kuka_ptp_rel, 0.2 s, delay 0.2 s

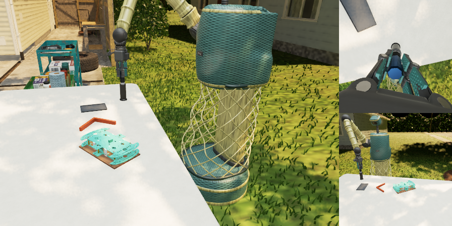R joints 140 15 18 116 138 35 82, 660 -163 174, -1 0 -100, -65 -76 0, 26. Torso joints 633. Base. Camera 1074 1387 599, -40 -82 -40, -90 43 3

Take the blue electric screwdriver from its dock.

PTP_REL {A1 0.68, A2 0.20, A3 0.28, A4 0.15, A5 0.22, A6 0.64, A7 -0.04}
GRIP(0.0)
